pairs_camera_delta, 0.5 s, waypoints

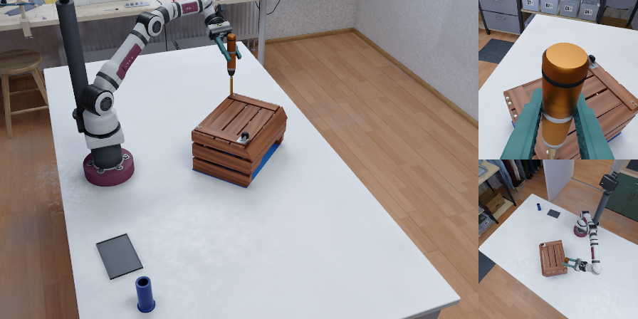R -20 -358 1802, 43 85 -32, -87 29 -39, 31. Camera 1144, 2 -79 -61

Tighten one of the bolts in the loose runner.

position x=+0 y=+3 z=+3 rotation rx=+0.0 ry=-0.1 rz=+0.2 grip=-31
